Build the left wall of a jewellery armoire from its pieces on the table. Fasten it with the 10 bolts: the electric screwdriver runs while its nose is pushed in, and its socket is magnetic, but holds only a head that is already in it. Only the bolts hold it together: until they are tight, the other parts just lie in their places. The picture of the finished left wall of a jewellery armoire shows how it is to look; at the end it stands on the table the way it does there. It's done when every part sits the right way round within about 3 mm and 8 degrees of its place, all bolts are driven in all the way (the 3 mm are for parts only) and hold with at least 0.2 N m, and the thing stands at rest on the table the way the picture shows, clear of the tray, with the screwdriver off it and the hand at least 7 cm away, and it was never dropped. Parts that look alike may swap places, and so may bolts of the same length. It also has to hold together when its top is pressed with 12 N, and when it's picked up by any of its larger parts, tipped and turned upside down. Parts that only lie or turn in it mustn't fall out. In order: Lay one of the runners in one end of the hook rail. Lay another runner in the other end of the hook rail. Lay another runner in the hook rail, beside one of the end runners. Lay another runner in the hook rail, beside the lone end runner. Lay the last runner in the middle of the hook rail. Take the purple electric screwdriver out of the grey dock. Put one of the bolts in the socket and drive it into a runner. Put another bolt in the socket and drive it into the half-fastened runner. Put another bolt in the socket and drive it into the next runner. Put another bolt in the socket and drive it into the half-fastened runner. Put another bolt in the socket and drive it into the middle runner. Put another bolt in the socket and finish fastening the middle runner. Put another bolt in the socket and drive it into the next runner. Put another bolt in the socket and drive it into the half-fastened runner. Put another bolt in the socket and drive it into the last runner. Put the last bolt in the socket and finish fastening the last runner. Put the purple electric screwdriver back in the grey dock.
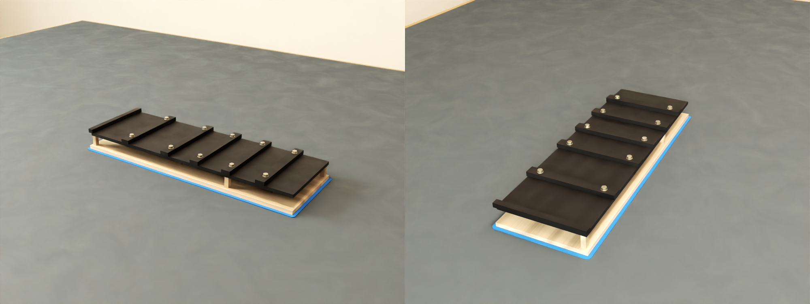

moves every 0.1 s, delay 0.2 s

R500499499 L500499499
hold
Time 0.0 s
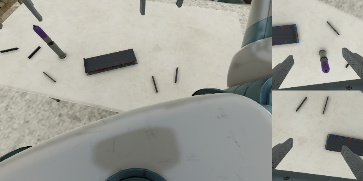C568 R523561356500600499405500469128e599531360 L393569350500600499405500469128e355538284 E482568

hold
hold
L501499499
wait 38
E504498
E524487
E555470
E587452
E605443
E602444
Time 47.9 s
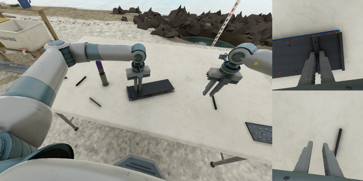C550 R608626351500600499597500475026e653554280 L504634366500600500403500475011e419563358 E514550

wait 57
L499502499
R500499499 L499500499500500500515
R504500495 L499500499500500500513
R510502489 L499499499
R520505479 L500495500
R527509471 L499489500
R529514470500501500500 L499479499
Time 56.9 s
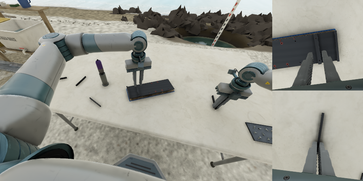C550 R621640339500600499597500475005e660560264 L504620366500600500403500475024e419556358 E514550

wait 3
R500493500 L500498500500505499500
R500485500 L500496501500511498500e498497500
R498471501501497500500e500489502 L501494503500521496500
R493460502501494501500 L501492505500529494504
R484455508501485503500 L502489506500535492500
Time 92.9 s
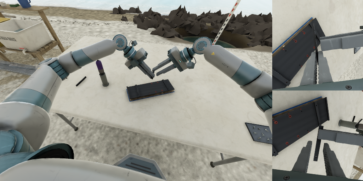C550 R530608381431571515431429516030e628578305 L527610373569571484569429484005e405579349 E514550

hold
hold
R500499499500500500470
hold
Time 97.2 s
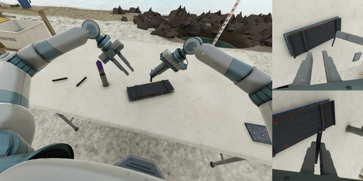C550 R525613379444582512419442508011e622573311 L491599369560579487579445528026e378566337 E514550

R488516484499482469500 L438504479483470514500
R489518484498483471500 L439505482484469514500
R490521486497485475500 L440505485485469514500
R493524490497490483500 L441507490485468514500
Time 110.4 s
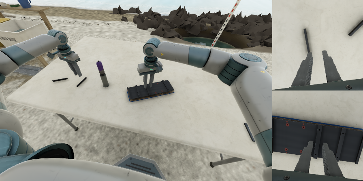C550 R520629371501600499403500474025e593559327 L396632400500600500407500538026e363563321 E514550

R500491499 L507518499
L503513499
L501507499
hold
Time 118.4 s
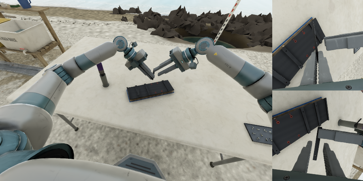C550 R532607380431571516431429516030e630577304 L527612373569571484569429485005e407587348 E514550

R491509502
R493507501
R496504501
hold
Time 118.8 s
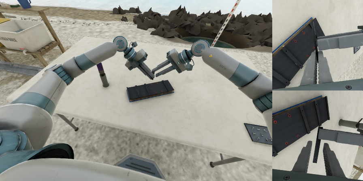C550 R529611382431571516431429516030e628579305 L527612373569571484569429485005e407587348 E514550

hold
R500499498500500500470
hold
hold
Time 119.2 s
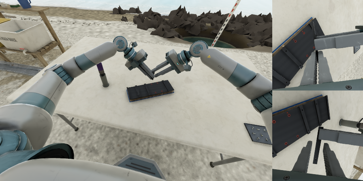C550 R528612382431571516431429516030e627580305 L527612373569571484569429485005e407587348 E514550

R500499499
hold
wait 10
L500499499500500500521
hold
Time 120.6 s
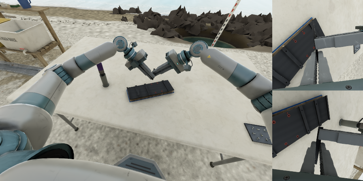C550 R528612382431571516431429517011e627580305 L527612373569571484569429485005e407587348 E514550

hold
hold
L498497499
L493492500
L485484502
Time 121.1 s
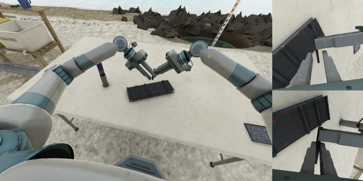C550 R528612382431571516431429516011e627580305 L527612374569571484569429485026e407587348 E514550

L474473504
L463468504498498502500
L451471501496495504500
R501500498501499498500 L443481496492491507500e461478487
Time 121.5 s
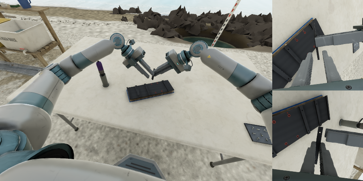C550 R528612382431571516431429516011e627580305 L523608374569571484569429485026e404585347 E514550

R502503497502497493500 L438494489489487510500
R504507495502494486500 L437503485487484512500
R507512493503490479500 L439505485487482513500
R511515492503487473500 L440505486487481513500
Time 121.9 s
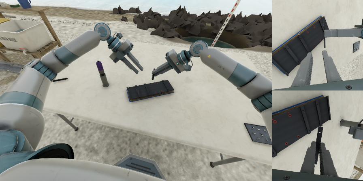C550 R529612382432572515429431515011e627579306 L504600374565574485575434497026e391577343 E514550

R514516491502485470500 L440505488488480513500
R515515490501484468500 L439506487488480513500
R516515490500483468500 L438508486489480512500e464483469
R515517490498482470500 L437509484489480512500
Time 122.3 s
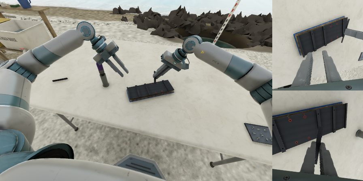C550 R532617379453588510412453501011e622570312 L483602369557581487581447524026e376572334 E514550

R513521490497483473500 L437510483490479512500
R511524491497487478500 L436511484490478513500
R508525494498491485500 L435511487491478513500
R505522496499495492500 L435511491491478512500
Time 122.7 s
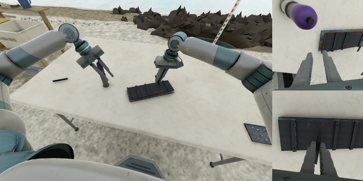C550 R537624376486599502403487482011e611562320 L461606364548587489578463551026e363567321 E514550

R503517498 L435510494492478512500
R501510498500500499500 L436510498493477512500
L436511502494477512500
L437512506494477511500
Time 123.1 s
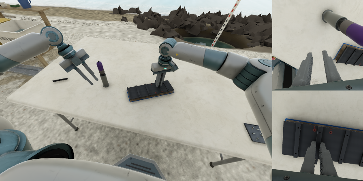C550 R539632375500600500404500474011e606562322 L438610361538592491565480573026e353561308 E514550

L438512511495477511500
L440512513496477511500
L439514513497476511500
L439515512497476511500
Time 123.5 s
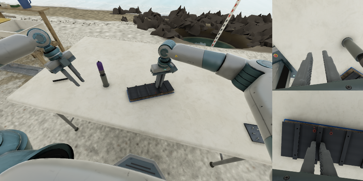C550 R539634375500600500403500474011e606563322 L419614362529595493547492588026e348558298 E514550

L438515512498476511500
L438515512498477511500
L438515512499477511500
L441515512500477510500
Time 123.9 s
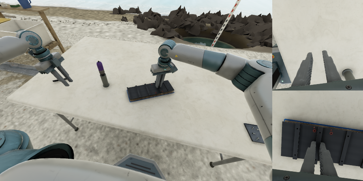C550 R539634375500600500403500474011e606563322 L395620367517598495516502599026e346556294 E514550

L447514512501479509500
L455511511501481508500
L464507510502485507500
L473504507501489505500
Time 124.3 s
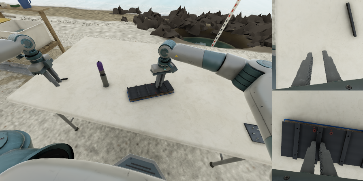C550 R539634375500600500403500474011e606563322 L374626372507600497488503599026e345555291 E514550

L482503504501492504500
L489501502
hold
hold
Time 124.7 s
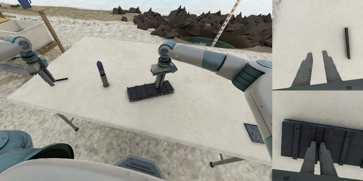C550 R539634375500600500403500474011e606563322 L363628375501600499473501596026e345556292 E514550

hold
hold
hold
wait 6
R503500500
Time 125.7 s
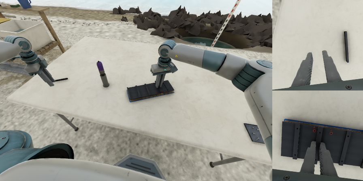C550 R539634375500600500403500474011e606563322 L361629375500600499471501596026e345556292 E514550

R507501501
R510504502
R509506502
R507506501
R504504500
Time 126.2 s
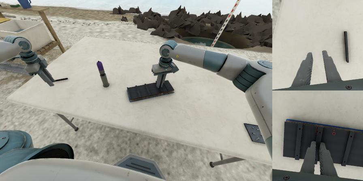C550 R541634376500600500403500474011e607563322 L361629375500600499471501596026e345556292 E514550

L500499499
R502501498
R501500497
R500500498
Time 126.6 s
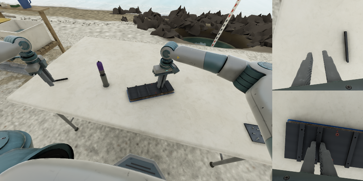C550 R542636376500600500403500474011e608564321 L361629375500600499471501596026e345556292 E514550

R500500499
R500501500
R501501500
R502500500
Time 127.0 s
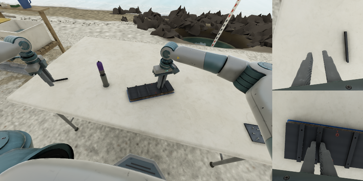C550 R542636376500600500403500474011e608565321 L361629375500600499471501596026e345556292 E514550

R502501499
R502501498
hold
R501503498
hold
R501504499
R501505499
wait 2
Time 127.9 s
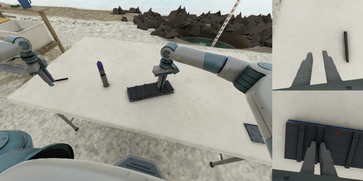C550 R543637376500600500403500474011e608565321 L361629375500600499471501596026e345556292 E514550

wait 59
R501504499
R501502499
R501500499500500500514 L501499501
L502500505
R501498499 L503501512
R501493499 L503503523
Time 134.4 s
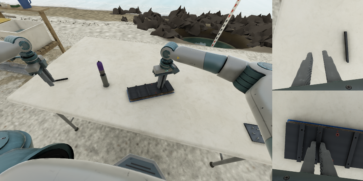C550 R543637376500600500403500474018e608565321 L361629375500600499471501596026e345556292 E514550

R501486499 L504505533e516514534
R501478498 L504508542
R501472498 L504509546
R500470498 L504514542
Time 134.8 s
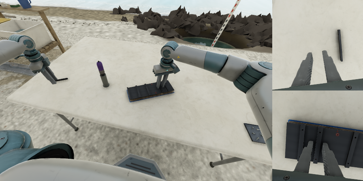C550 R543635376500600500403500474025e608564321 L362630382500600499471501596026e348559299 E514550

R500474498 L503519533501499501500
R500481499 L503523521
R500488499 L501522510
R501494499 L501518503
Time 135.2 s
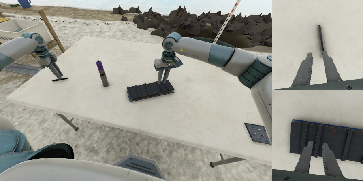C550 R543625376500600500403500474025e609558321 L363634397501600499471502596026e356564312 E514550

L501511500
R501498499 L501505499
hold
hold
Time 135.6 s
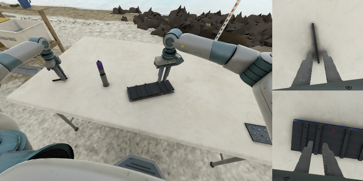C550 R543622376500600500403500474025e609556321 L363641400500600499470501596026e359567315 E514550

hold
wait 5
L500498499500500500474
hold
hold
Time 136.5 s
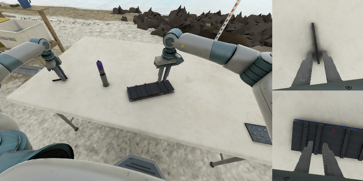C550 R543622376500600500403500474025e609556321 L363641400500600499470500596026e358567315 E514550

L501499499
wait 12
L501497499
L501491499
L502481499
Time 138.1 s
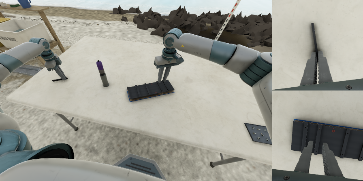C550 R543622376500600500403500474025e609556321 L363641400500600499470501596005e359567315 E514550

L505467497500502500500
L512457493500504499500
L522454486500508497500
L532458479499512495500
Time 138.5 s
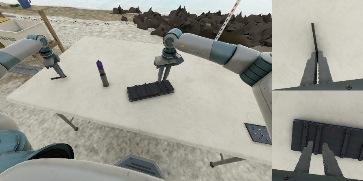C550 R543622376500600500403500474025e609556321 L364635400500600500472500596005e358565315 E514550

L542468473499517493500
L548477469499519492500
L553485466499521491500
L554487464499521491500e493494488
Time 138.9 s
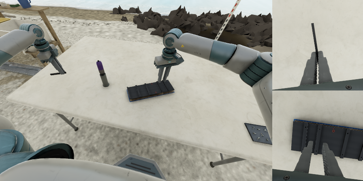C550 R543622376500600500403500474025e609556321 L375621393505600499486501599005e355561311 E514550

L555489464500521491500
L555489465501521491500
L555491467501521490500
L555490468501520490500
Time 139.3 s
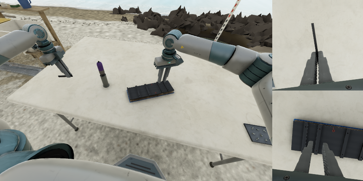C550 R543623376500600500403500474025e609557321 L394619382514599497512501599005e352561306 E514550

L555490467502520490500
L555489465503520490500
L555488465503521490500
L555488467503521490500
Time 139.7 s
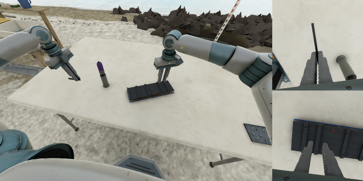C550 R543623376500600500403500474025e608557321 L412616371523597495535496594005e350560303 E514550

L557488471504521490500
L560489475505521489500e509505516
L563492481505521489500
L564495487506521489500
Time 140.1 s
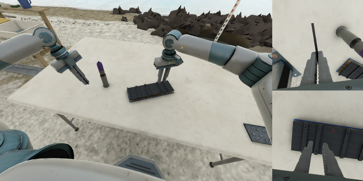C550 R543623376500600500403500474025e608557322 L431612360532594493556487582005e351561304 E514550

L565497495507521489500
L565498501507520489500
L565499507508519489500
R500499499500500501500 L564501511508519489500
